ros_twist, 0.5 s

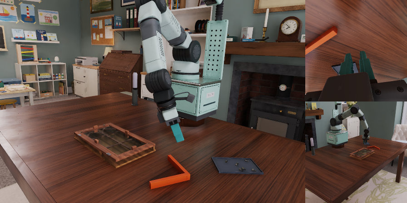R 352 213 77, -28 25 -93, -71 -70 3, 18. Camera 949 649 395, -70 -67 -25, -70 71 3

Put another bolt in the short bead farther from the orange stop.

twist: {linear: {x: -0.086, y: 0.146, z: -0.002}, angular: {x: -0.18, y: -0.30, z: 0.61}}
gripper: {position: 0.018}
